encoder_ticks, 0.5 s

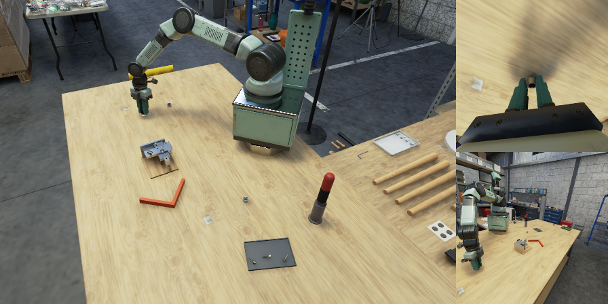R joints 106 72 25 70 -27 43 -69, -2 -626 30, 10 -1 -99, 14 99 0, 21. Camera 1030 166 841, -71 -24 -66, -32 95 1
3253,2869,2332,2846,1744,2536,1261,21

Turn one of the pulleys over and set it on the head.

3070,2863,2174,2811,1642,2610,1379,0
